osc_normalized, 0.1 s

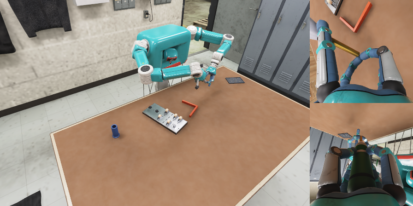R 468 -45 246, -20 73 -65, -92 8 37, 27, tips 0 -21 121, 22 0 122, 0 19 123, -19 0 122. L 441 61 146, 16 -62 -77, -99 -11 -12, 0, tips 0 5 110, 82 0 119, 0 -6 111, -76 0 122. Base. Camera 1071 -954 895, -60 48 -65, 63 78 0

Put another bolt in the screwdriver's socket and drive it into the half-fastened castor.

[0.000, 0.000, 0.000, 0.000, 0.000, 0.000, 0.80, 0.000, 0.000, 0.000, 0.000, 0.000, 0.000, 0.000, 0.000, 0.000, 0.000, 0.000, 0.000, -0.002, 0.000, 0.000, 0.015, -0.044, -0.054, 1.00, 0.000, 0.012, 0.013, 0.012, 0.000, 0.000, 0.000, -0.032, 0.019, 0.000, 0.000, 0.000, 0.000, 0.000, 0.000]
